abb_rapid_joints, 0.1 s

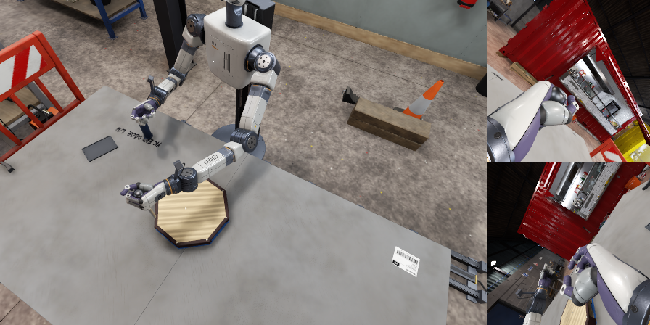R joints 18 20 -31 112 6 -16 117, 583 -7 239, 32 93 20, 94 -33 3, 5, tips 18 32 107, 18 62 108, 6 44 74, -10 40 66, -21 39 59. L joints 51 21 -16 55 103 -17 12, 842 251 287, 58 -81 9, -79 -59 -15, 0, tips 36 -63 103, 20 -36 70, 6 -34 70, -9 -31 65, -21 -29 64. Torso joints 627. Base. Camera 856 764 1048, -42 -34 -84, -68 73 5
T_ROB_R: MoveAbsJ [17.8,19.9,-30.9,111.6,6.0,-15.6,116.6], vmax, fine, tool0;
T_ROB_R: g_MoveTo 5.2;
T_ROB_R: Set_thumb [17.6,32.5,106.7];
T_ROB_R: Set_index [18.4,61.8,107.9];
T_ROB_R: Set_middle [6.4,43.5,74.0];
T_ROB_R: Set_ring [-10.0,40.2,65.8];
T_ROB_R: Set_little [-20.8,39.3,59.5];
T_ROB_L: MoveAbsJ [51.5,20.6,-15.7,55.1,102.8,-16.9,12.3], vmax, fine, tool0;
T_ROB_L: g_MoveTo 0.0;
T_ROB_L: Set_thumb [35.6,-63.2,102.6];
T_ROB_L: Set_index [19.7,-35.9,69.7];
T_ROB_L: Set_middle [5.5,-34.4,69.6];
T_ROB_L: Set_ring [-9.0,-30.5,65.2];
T_ROB_L: Set_little [-21.4,-29.2,63.7];
Set_torso [626.5];
Set_base [0.0,0.0,0.0];

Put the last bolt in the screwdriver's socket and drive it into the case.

T_ROB_R: MoveAbsJ [17.8,20.0,-30.9,111.7,6.1,-15.5,116.6], vmax, fine, tool0;
T_ROB_R: g_MoveTo 5.1;
T_ROB_R: Set_index [18.4,61.9,107.9];
T_ROB_R: Set_middle [6.4,43.8,73.5];
T_ROB_R: Set_ring [-10.1,40.2,65.8];
T_ROB_R: Set_little [-21.4,39.2,58.9];
T_ROB_L: MoveAbsJ [52.7,15.9,-7.8,47.0,106.1,-18.7,-1.1], vmax, fine, tool0;
T_ROB_L: Set_thumb [34.4,-65.7,101.4];
T_ROB_L: Set_index [20.0,-44.0,55.8];
T_ROB_L: Set_middle [4.6,-46.3,59.4];
T_ROB_L: Set_ring [-10.1,-41.5,54.3];
T_ROB_L: Set_little [-22.2,-40.3,46.8];
Set_base [0.1,-0.1,0.0];
